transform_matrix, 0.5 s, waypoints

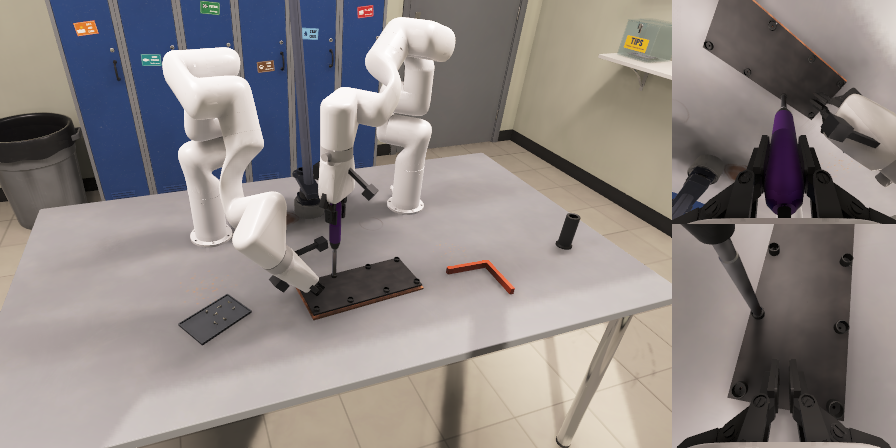R 430 -109 44, -16 59 -79, 97 26 0, 10. L 377 -37 221, 0 0 -100, 64 -76 0, 30. Camera 1318 -363 816, -80 28 -54, 32 95 2
right matrix: -0.208 0.965 -0.159 0.430 0.760 0.262 0.595 -0.109 0.615 0.003 -0.788 0.044; gripper: 0.010
left matrix: 0.765 0.644 -0.003 0.377 0.644 -0.765 0.004 -0.037 0.000 -0.004 -1.000 0.221; gripper: 0.030

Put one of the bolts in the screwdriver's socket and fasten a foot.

right matrix: -0.208 0.965 -0.158 0.430 0.762 0.261 0.593 -0.109 0.614 0.003 -0.789 0.040
left matrix: 0.764 0.645 -0.002 0.377 0.645 -0.764 0.004 -0.037 0.001 -0.005 -1.000 0.218; gripper: 0.000
